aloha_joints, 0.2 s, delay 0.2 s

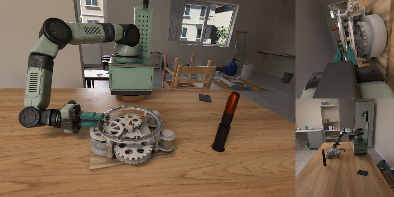R joints 53 86 23 74 42 88 -60, 444 -135 860, 13 99 0, 0 0 -100, 18. Camera 930 -52 1158, -90 16 -40, 15 99 6
[0.922, 1.508, 0.405, 1.287, 0.724, 1.539, -1.043, 0.19]

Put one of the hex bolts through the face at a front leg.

[0.946, 1.523, 0.384, 1.187, 0.690, 1.627, -1.011, 0.14]
